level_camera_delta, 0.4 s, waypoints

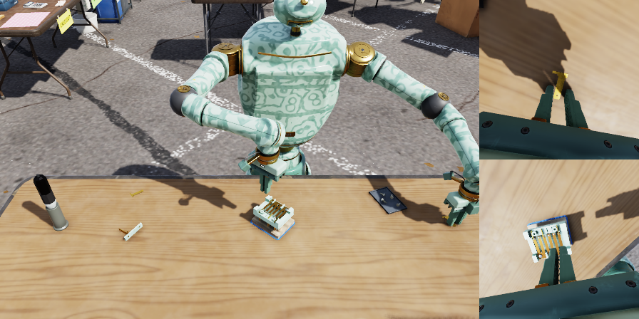R 80 786 829, 0 100 0, -76 0 65, 4. L 712 921 813, -1 100 -1, 98 1 20, 20. Base. Camera 1695, 0 63 78, 100 0 0

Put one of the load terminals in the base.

R500500499500500500503 L500502500501500500500 B500500500
